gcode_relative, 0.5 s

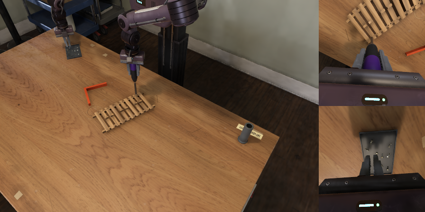R 283 -574 53, 4 4 -100, -85 53 -1, 7. L 341 74 185, 0 0 -100, 51 -86 0, 31. Base. Camera 994 727 964, -53 -40 -75, -61 79 1

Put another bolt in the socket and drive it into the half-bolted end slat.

T1 G91 G1 X7.1 Y31.5 Z6.7 A-0.4 B1.0 C43.5 S8.6
T2 G91 G1 X-0.2 Y-0.5 Z-6.5 A0.0 B0.0 C0.0 S0.0
